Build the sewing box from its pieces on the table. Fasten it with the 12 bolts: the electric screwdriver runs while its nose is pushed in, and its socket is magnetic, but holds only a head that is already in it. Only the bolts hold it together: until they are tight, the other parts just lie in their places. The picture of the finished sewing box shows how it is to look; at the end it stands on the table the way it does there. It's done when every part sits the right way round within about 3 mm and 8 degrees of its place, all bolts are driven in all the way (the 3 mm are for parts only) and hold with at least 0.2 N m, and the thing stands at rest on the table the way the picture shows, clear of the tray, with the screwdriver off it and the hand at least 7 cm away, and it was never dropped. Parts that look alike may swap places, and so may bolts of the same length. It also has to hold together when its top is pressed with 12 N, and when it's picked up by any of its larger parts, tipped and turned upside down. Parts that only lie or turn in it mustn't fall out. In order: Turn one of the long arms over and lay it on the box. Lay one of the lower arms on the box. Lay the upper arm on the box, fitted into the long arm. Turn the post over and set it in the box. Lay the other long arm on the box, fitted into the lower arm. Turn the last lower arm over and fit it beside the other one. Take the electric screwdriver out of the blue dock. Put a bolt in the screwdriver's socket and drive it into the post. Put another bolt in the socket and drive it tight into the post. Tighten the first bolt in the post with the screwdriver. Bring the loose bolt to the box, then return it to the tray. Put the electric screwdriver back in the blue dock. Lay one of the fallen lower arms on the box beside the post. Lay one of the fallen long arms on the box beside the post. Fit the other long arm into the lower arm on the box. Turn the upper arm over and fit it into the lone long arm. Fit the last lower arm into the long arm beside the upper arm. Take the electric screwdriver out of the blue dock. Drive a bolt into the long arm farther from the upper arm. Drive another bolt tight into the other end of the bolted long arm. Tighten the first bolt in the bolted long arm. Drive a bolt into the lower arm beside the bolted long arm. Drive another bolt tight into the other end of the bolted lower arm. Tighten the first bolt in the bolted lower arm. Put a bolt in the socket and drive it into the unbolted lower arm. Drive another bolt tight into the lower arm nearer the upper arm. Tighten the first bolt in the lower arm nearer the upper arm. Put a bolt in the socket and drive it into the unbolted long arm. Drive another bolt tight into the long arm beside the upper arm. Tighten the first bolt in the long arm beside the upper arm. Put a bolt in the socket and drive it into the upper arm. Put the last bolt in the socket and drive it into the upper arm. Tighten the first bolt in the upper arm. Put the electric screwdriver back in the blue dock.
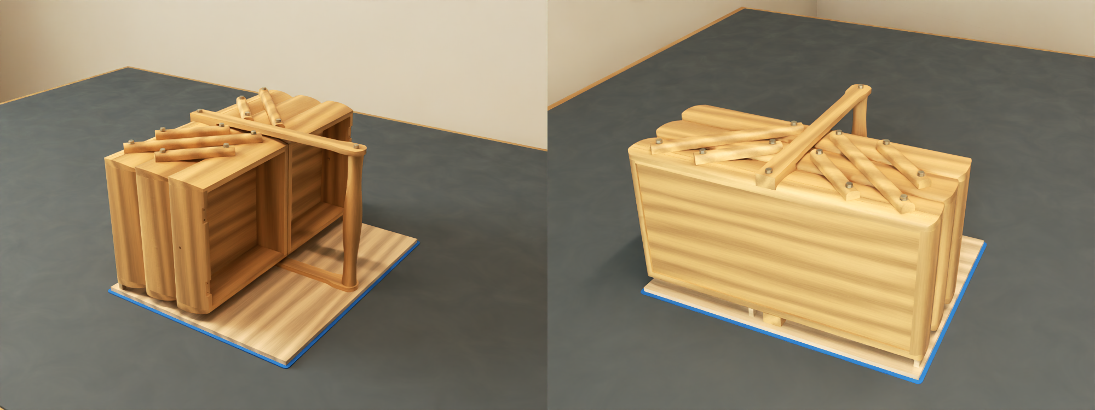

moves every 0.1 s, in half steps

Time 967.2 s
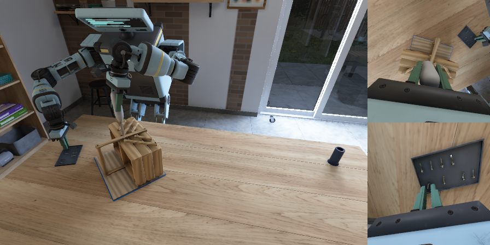C533 R343675457500600500516500401012e303602521 L435595419480597485440500580033e505574467

R494508500
R497508500500502500500
R500508500
R501508501
R501506501
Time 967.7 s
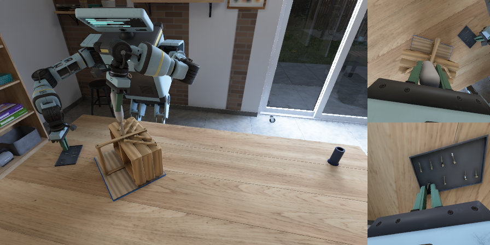C533 R342677457500600500515500401012e303603521 L435595419480597485440500580033e505574467

R500504500
R500504500
Re500494500
hold
R500500500
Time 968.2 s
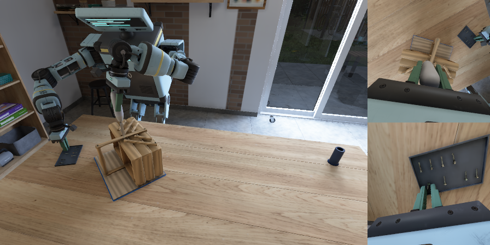C533 R342678457500600500515500401012e304602521 L435595419480597485440500580033e505573467

hold
hold
hold
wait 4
R500500500500500500497
hold
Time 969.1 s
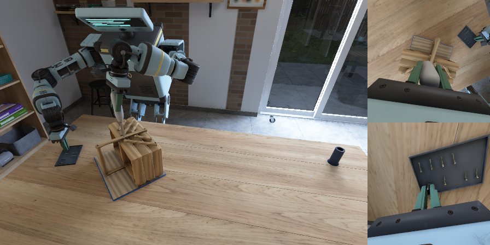C533 R342678457500600500515500401008e304602521 L435595419480597485440500580033e505573467

R500500500500500500497
hold
R500500500500500500497
hold
hold
R500498500500500500507
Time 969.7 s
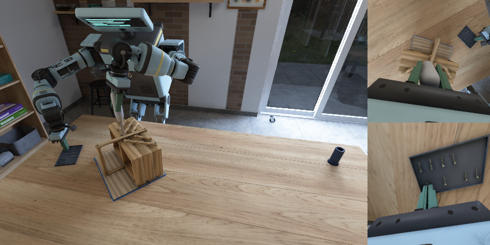C533 R342678457500600500515500401001e304602521 L435595419480597485440500580033e505573467

R500494500
R500488500
R500484500
R500482500
R500484500
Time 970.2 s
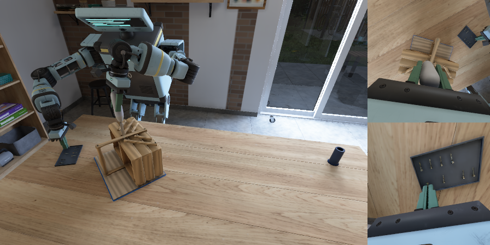C533 R342674457500600500515500401002e303601521 L435595419480597485440500580033e505573467

R500488500
hold
hold
hold
hold
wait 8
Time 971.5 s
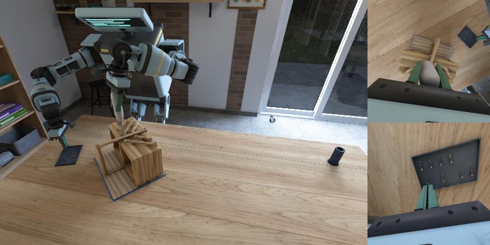C533 R342673457500600500515500401002e303600521 L435595419480597485440500580033e505573467

Le492518497
Le483534494
Le479538495
Le477536497
Le475536497
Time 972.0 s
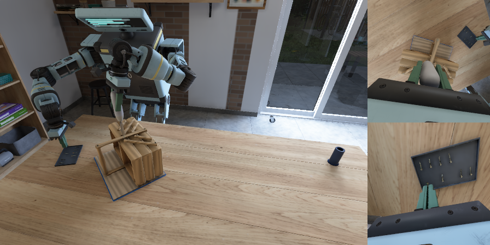C533 R342673457500600500515500401002e303600521 L435595419480597485440500580033e500581466

Le473538498
Le472532499
hold
Le490510501
hold
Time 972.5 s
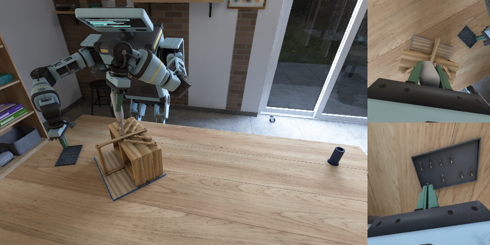C533 R342673457500600500515500401002e303600521 L435595419480597485440500580033e495588465

hold
hold
hold
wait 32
L503502503
L508506506
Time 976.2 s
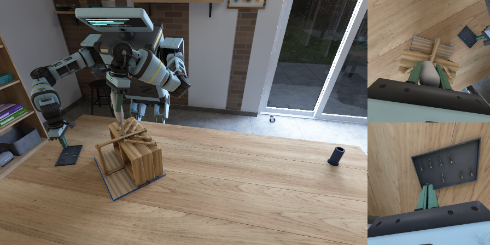C533 R342673457500600500515500401002e303600521 L435595420480597485440500580033e495588465

L510508504
L504506501
hold
hold
hold
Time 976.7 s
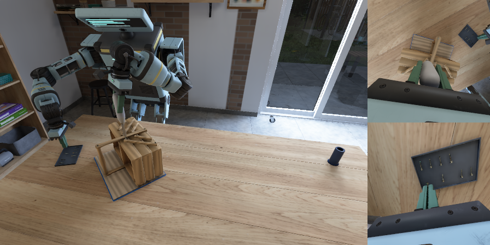C533 R342673457500600500515500401002e303600521 L436597420480597485440500580033e496590466

L501498501
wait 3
L500500500
hold
L500502500
L500502500
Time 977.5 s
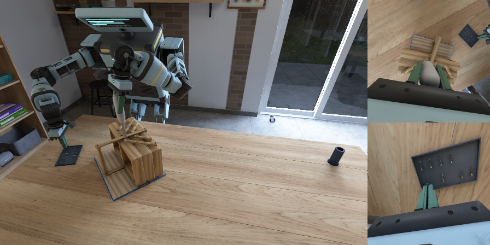C533 R342673457500600500515500401002e303600521 L436597420480597485440500580033e496590466

L500502500
L500500500
L500502500
L500502500
L500502500
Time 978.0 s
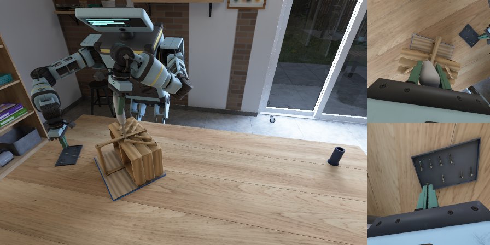C533 R342673457500600500515500401002e303600521 L436598420480597485440500580033e497591466

L500502500
hold
L500500500
L500502500
hold
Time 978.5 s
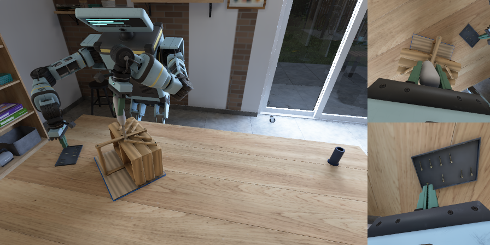C533 R342673457500600500515500401002e303600521 L436600420480597485440500580033e497592466

L501502501
hold
L500502500
hold
hold
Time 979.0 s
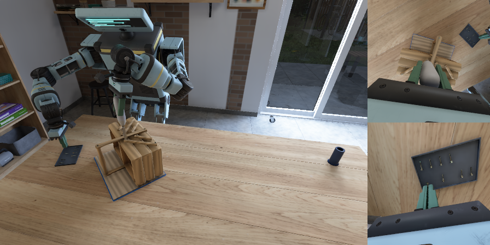C533 R342673457500600500515500401002e303600521 L436600420480597485440500580033e497592466

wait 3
R500500500
hold
hold
Le487516501
hold
hold
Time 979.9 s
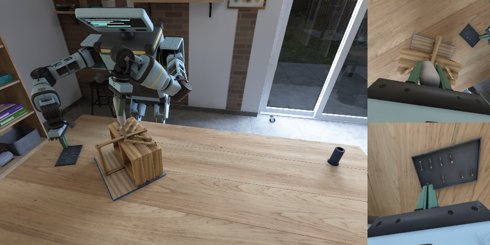C533 R342673457500600500515500401002e303600521 L436600420480597485440500580033e495594466

L500500500
L500500503
hold
L501500504
hold
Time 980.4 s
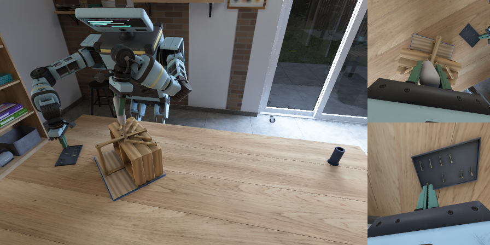C533 R342673457500600500515500401002e303600521 L436600421480597484440500580033e496594466

L501498504
hold
L500498503
L500500500
L501500499
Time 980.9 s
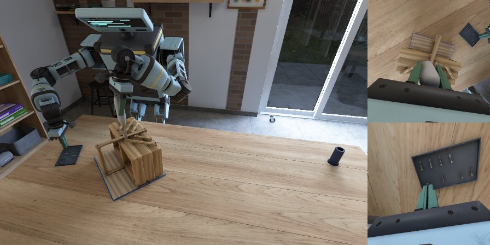C533 R342673457500600500515500401002e303600521 L436600421480597485440500580033e496594466

L503500500
L503502500
L503502503
hold
L500502503
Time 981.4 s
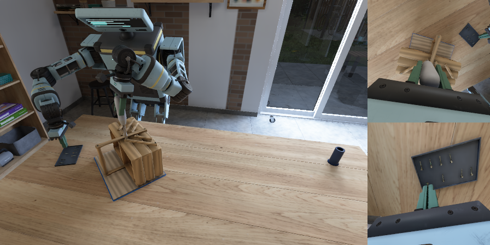C533 R342673457500600500515500401002e303600521 L437600421479597484440500580033e496595467

L497502503
L496502501
L496502499
L497500497
L500500497
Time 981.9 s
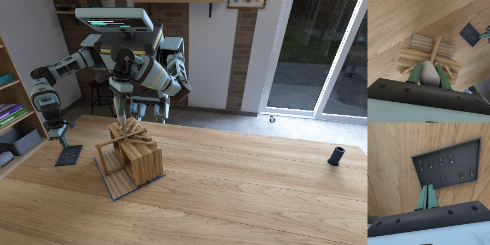C533 R342673457500600500515500401002e303600521 L436600421480597485440500580033e496594466

hold
L501498499
L503498500
L503500500
L501500501
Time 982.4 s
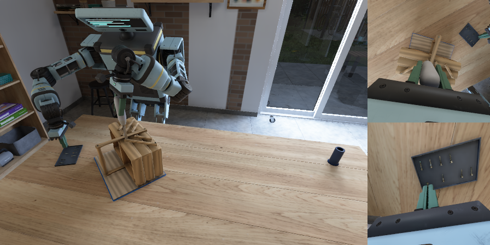C533 R342673457500600500515500401002e303600521 L437600421479597485440500580033e496595466

hold
hold
L500500500
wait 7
L500504500
L500506500
L500510500
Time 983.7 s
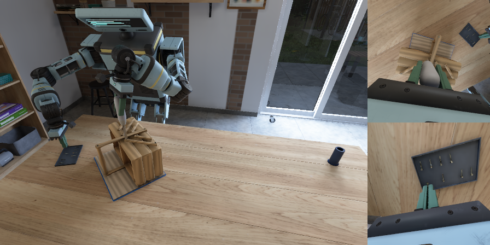C533 R342673457500600500515500401002e303600521 L437600421480597484440500580033e496595466

L500510500
hold
L500510500
hold
L500510500
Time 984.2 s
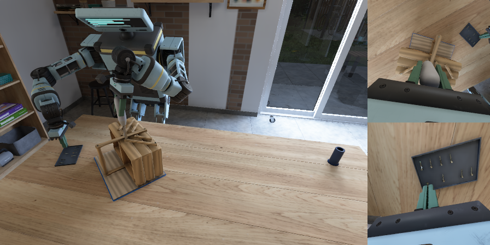C533 R342673457500600500515500401002e303600521 L437601421480597484440500580033e496595467

L500510500
L500512500
hold
hold
hold
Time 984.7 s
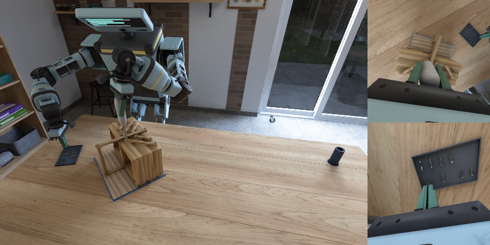C533 R342673457500600500515500401002e303600521 L437601421480597484440500580033e496596467

L499512499
hold
hold
hold
L500510500
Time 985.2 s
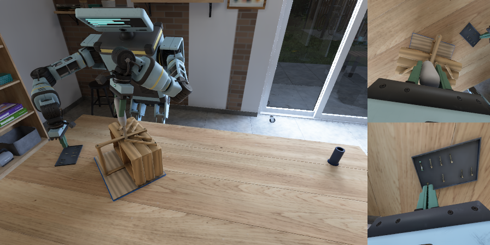C533 R342673457500600500515500401002e303600521 L436602421480597484440500580033e496596467

hold
hold
hold
hold
L500512500
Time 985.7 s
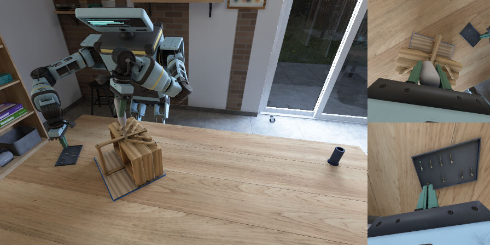C533 R342673457500600500515500401002e303600521 L436602421480597484440500580033e496596467

hold
hold
hold
hold
hold
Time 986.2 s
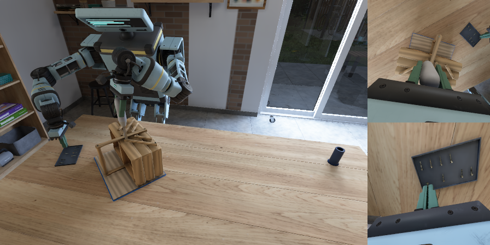C533 R342673457500600500515500401002e303600521 L437602421480597484440500580033e497596467

L499512499
hold
hold
hold
hold
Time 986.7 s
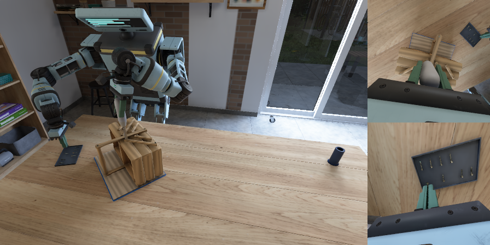C533 R342673457500600500515500401002e303600521 L436602421480597484440500580033e496596467

hold
L500512500
hold
hold
hold
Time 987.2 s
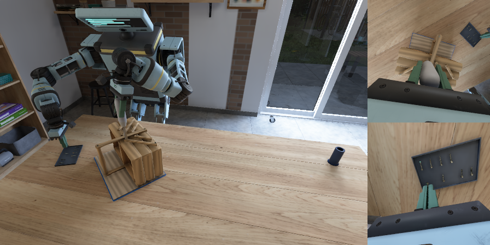C533 R342673457500600500515500401002e303600521 L436602421480597484440500580033e497596467

hold
hold
L500512500
hold
hold
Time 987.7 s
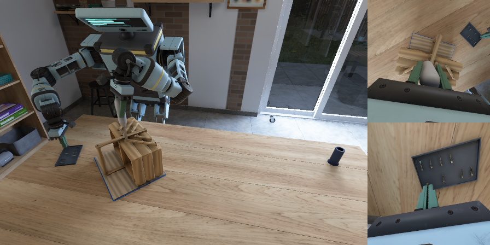C533 R342673457500600500515500401002e303600521 L437603421480597484440500580033e497596467

hold
hold
L499512499
hold
L500512500
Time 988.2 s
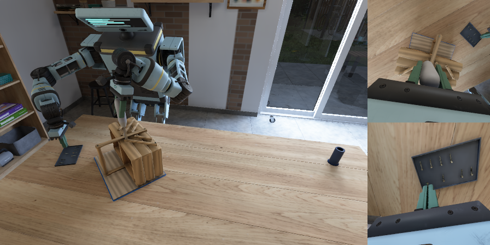C533 R342673457500600500515500401002e303600521 L436603421480597484440500580033e497596467

hold
hold
hold
hold
hold
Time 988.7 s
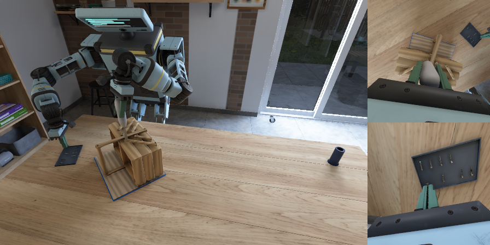C533 R342673457500600500515500401002e303600521 L437603421480597484440500580033e497596467

hold
hold
hold
hold
hold
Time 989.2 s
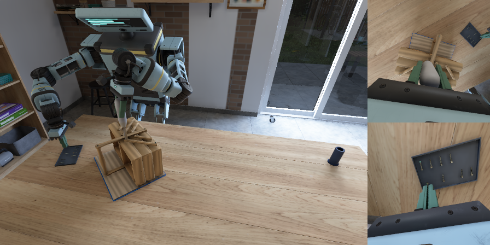C533 R342673457500600500515500401002e303600521 L437603421480597484440500580033e497596467

Le494512503
hold
hold
hold
L499506499
